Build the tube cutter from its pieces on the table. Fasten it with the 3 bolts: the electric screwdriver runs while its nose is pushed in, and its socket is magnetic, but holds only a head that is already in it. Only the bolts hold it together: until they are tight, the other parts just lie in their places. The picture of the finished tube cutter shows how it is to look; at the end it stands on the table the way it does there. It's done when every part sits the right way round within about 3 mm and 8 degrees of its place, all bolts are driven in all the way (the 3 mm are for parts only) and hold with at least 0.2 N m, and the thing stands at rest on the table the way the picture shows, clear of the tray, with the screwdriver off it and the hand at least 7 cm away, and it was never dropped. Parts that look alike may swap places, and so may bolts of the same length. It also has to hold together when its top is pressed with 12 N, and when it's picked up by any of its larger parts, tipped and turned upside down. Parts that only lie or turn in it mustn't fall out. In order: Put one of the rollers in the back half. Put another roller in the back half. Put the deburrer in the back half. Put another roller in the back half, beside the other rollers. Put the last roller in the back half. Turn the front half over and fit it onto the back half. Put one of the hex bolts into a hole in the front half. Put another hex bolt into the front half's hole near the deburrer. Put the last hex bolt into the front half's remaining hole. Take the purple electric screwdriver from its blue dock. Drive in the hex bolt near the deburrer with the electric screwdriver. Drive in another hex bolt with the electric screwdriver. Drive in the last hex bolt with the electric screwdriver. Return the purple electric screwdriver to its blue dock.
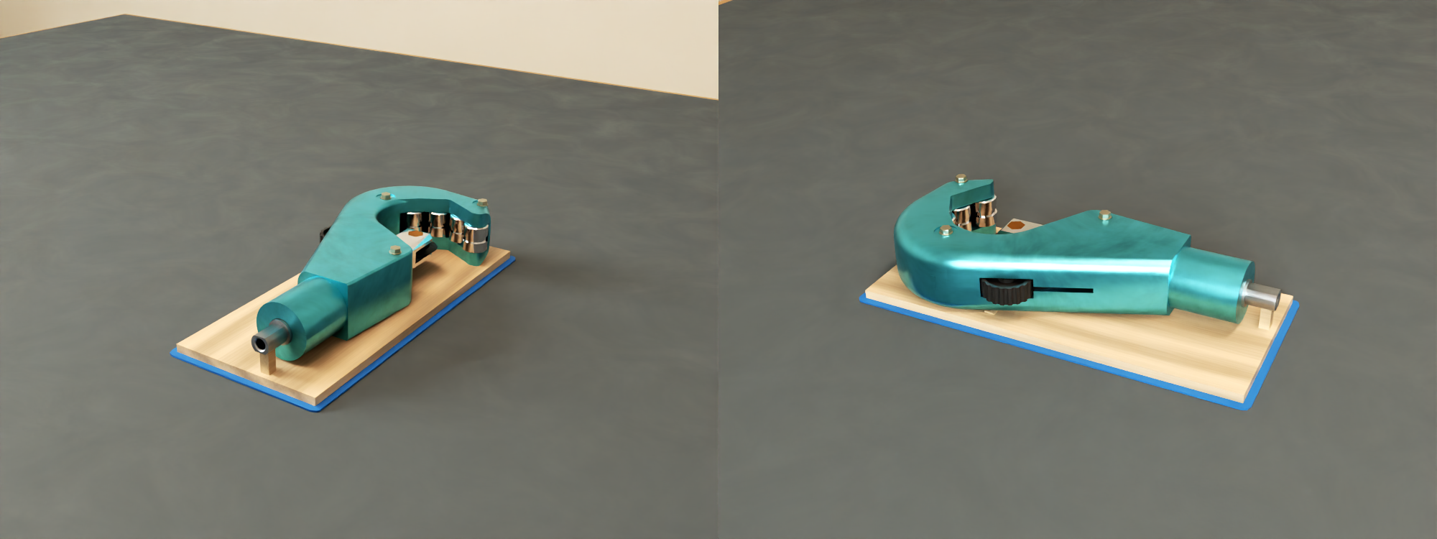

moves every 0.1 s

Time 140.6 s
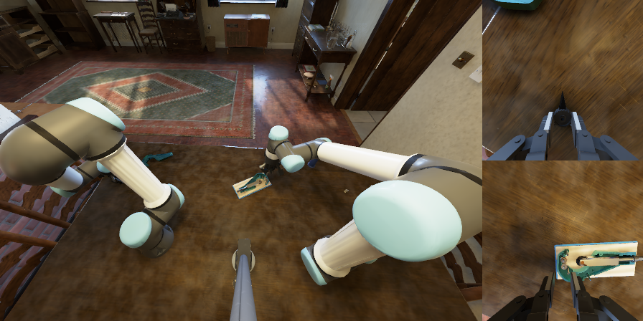C553 R543688369500600501408500461036 L323709367499600500561501421026

R513501497500499500500 L506475501500503500500
R518499497 L518468501500508500500
R525499496500499500500 L530470500500512500500
R531499495499498499500 L539481500500516500500
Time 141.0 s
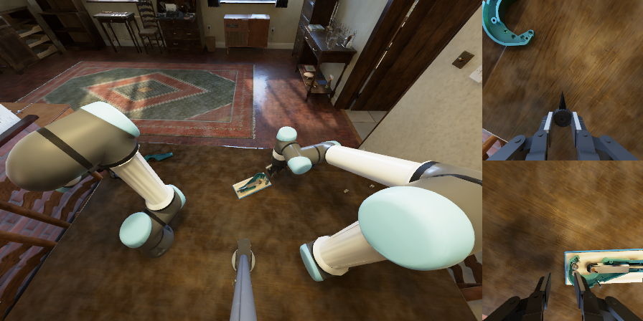C553 R551688368499600501409500459035 L330697367498600501552501415026

R535500495499498499500 L543492500499518499500
R536501496500498500500 L543498499499518499500
R536501496500498500500 L544500499500518499500
R536501497500498499500 L545501500500519500500
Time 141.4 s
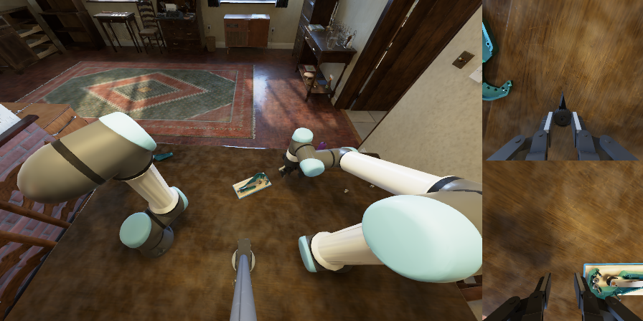C553 R568688366499600500410499456035 L352696367499600500523501403026

R535502497500498499500 L544501501500519500500
R534502496500498499500 L545499502500518499500
R534501495500498499500 L545497501500518499500
R535499495500498499500 L544497500500518499500
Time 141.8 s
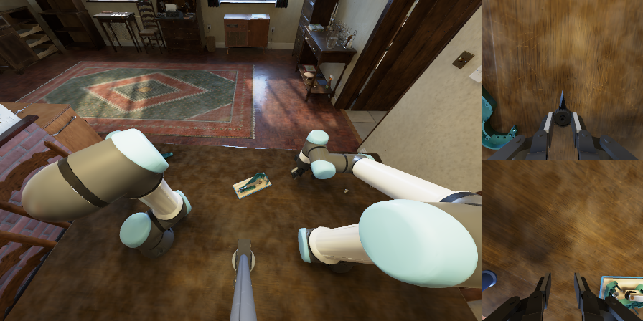C553 R584689364499600501412499453035 L372695368498600501495500400026

R535499495499498499500 L542498501500518499500
R535500496499498499500 L541498502500519499500
R534500496500498499500 L542499502500519499500
R533500496500498499500 L543498502500518499500
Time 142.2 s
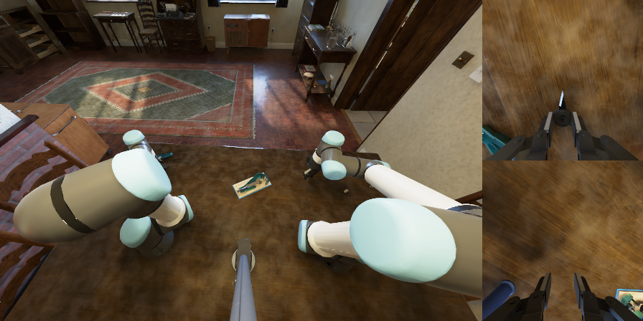C553 R599688362499600500413499450035 L391695369499600501467500406026

R535500496500498499500 L545497502500518499500
R535501496500498499500 L544497502500518499500
R533501496500498499500 L542498502500518499500
R533501496499498499500 L543498501500518499500
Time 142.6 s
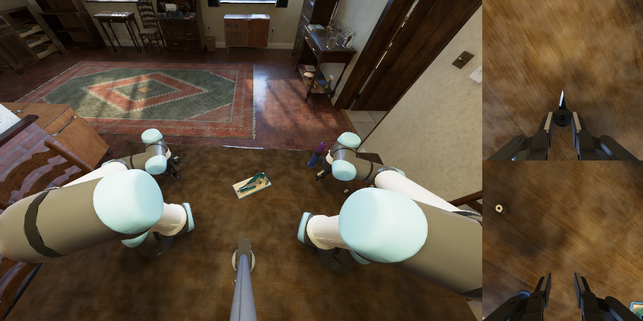C553 R614689361499600500415500447035 L410693370499600501442500419026

R534501494499498499500 L544497501500518499500
R535499493500498499500 L545497502500518499500
R534499493500498499500 L545498502500518499500
R533500494500498500500 L543498502500518499500
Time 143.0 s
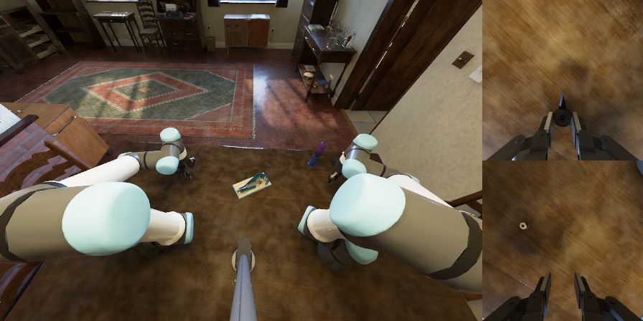C553 R629689358499600500417500445035 L430692370499600501421499438026

R533500495500498500500 L542499501500518499500
R534500496500498499500 L544499500500519499500
R533501496499498499500 L545499500500518499500
R532503495499498499500 L545499502500518499500
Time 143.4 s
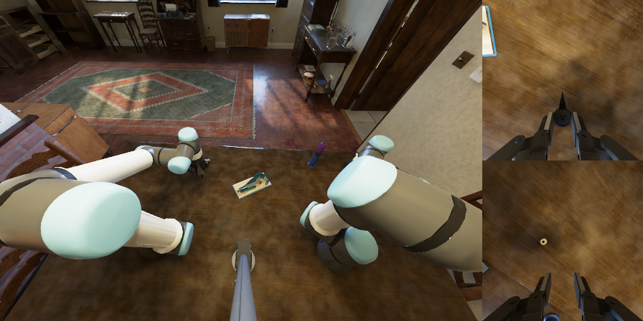C553 R644689356499600500418499442035 L450692371499600501407499463026

R532507494500498499500 L545500503500519499500
R531511495 L543499502500518499500
R525516496500499499500 L542498501500518499500
R515520498 L542498500500518498500
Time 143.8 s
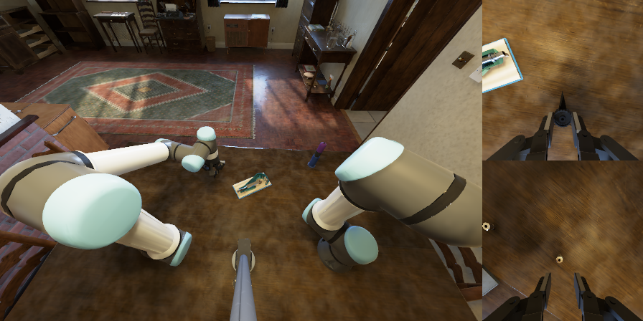C553 R656695354500600500420500440035 L469691371499600501400499490026

R507520499 L543499500500518498500
R502516501 L544499501500518499500
R500509502 L543499502500518499500
R499504501 L543498503500518499500
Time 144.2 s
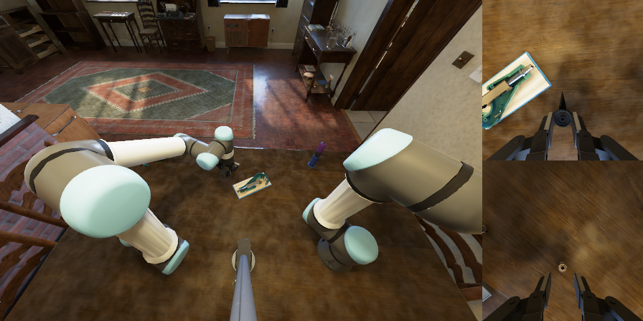C553 R657701354500600500420500440035 L488690371500600501402499518026

L545498503500518499500
R500500500 L547499502500518499500
L545500501500518499500
L543501502501518499500
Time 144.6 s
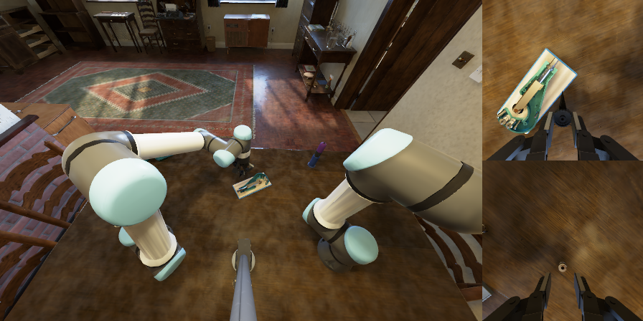C553 R657701354500600500420500440035 L506690372500600501409499542026

L541505503501518499500
L538511504500516499500
L528516504500512499500
L514519503500506499500
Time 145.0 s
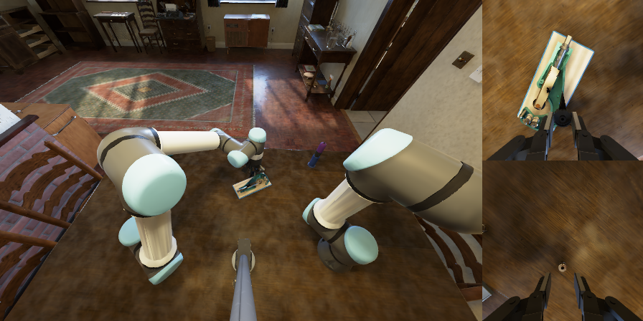C553 R657701354500600500420500440035 L523695373500600501423499563026

L505516502500502499500
L501508501
hold
hold
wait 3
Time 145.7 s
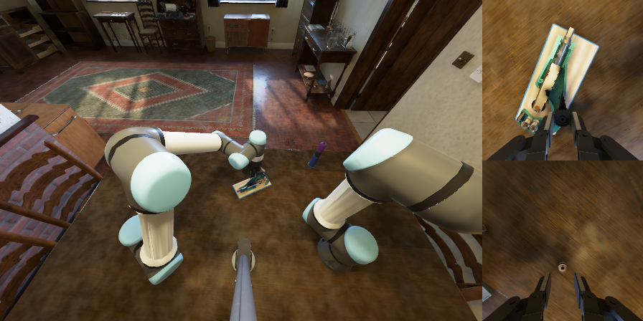C553 R657701354500600500420500440035 L523698374501600501423500564026

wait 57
L499502500500501500500
L499504500499501500500
L500506500
L500506499
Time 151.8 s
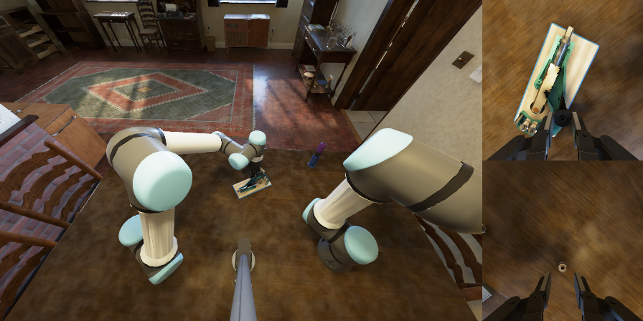C553 R657701354500600500420500440035 L523700374500600500423500564026

L500505499
L500503500
L500502500
L500502500
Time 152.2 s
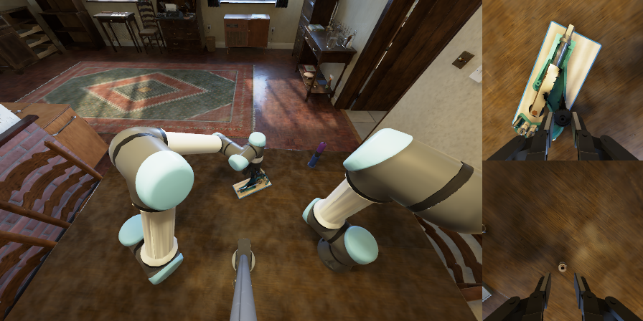C553 R657701354500600500420500440035 L523701373500600500423500564026

L500503500
L500505500
L500507500
L499507500
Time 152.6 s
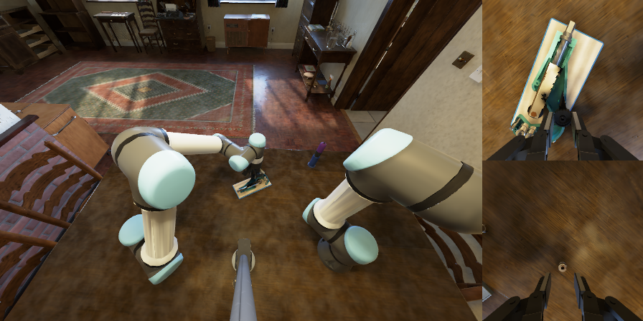C553 R657701354500600500420500440035 L523703374501600500423500564026

L499506500
L499506499
L499505499
L499505500
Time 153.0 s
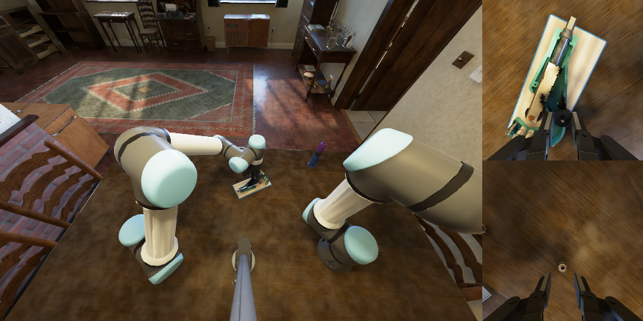C553 R657701354500600500420500440035 L523705374501600500423500564026

hold
hold
hold
hold
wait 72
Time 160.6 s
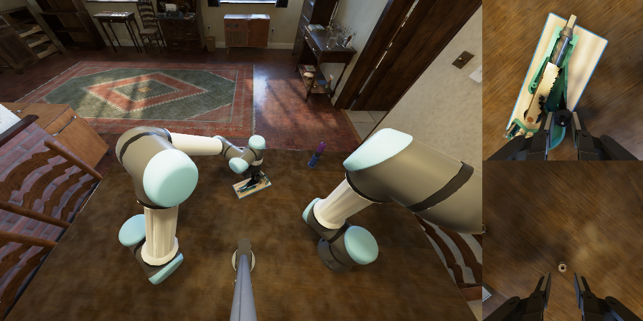C553 R657701354500600500420500440035 L523706374501600500423501564026

L499500499499501500514
L499500499499501500506
R500500500500500500491 L500499499500500500500
R501505499 L500492500
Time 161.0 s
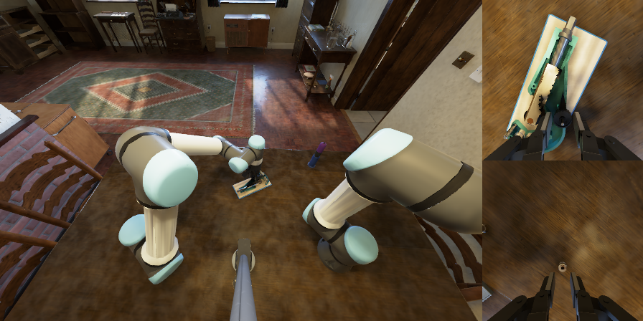C553 R657701354500600500420500440026 L523706373501600500424501565032

R501510499 L500483500
R500515499 L500473500
R500517498 L500465500
R500515498 L500467500
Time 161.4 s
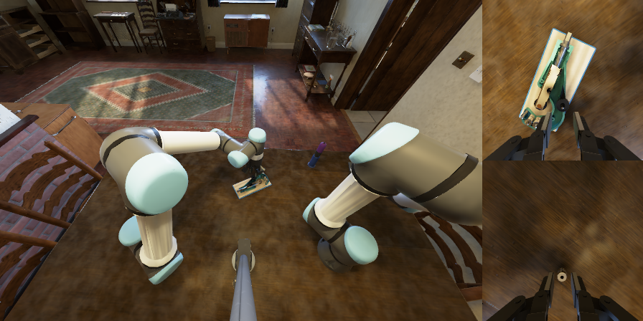C553 R658708353500600500420500440026 L523693373501600500424501565032

R500511500 L500474500
R500506500 L500486500
L501495500
hold
